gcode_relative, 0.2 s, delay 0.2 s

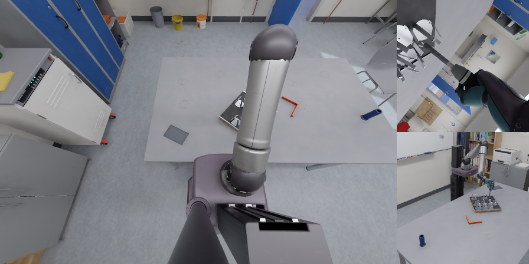R 590 -211 236, 63 -76 -14, 74 65 -20, 0, tips 35 65 102, 20 39 66, 6 37 66, -9 33 62, -22 32 59. Base. Camera 3 154 838, 41 1 -91, 1 -100 0

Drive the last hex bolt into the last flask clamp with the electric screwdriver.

G91 G1 X0.2 Y-2.7 Z-23.5 A0.4 B-0.3 C-1.0 S0.0
